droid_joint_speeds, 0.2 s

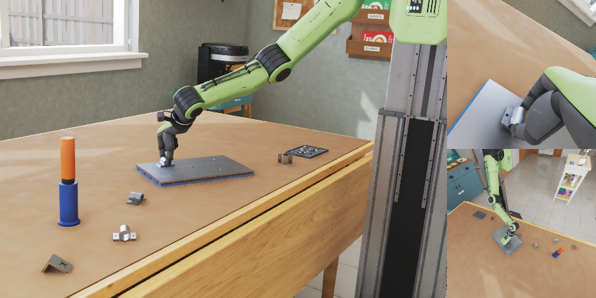R joints 14 39 52 -80 104, 357 -612 32, -1 -3 -100, -47 -88 3, 6, tips 16 31 124, 16 58 126, 6 45 62, -10 43 56. Torso joints 794. Base. Camera 1541 330 466, -82 -52 -25, -54 84 5

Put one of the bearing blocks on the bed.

[-0.04, 0.02, 0.11, -0.08, 0.01, 1.00, 0.000, 0.000, 0.000, 0.000, 0.000, 0.000, 0.000, 0.000, 0.000, 0.000, 0.000, 0.000, 0.000, 0.000, 0.000, 0.00]
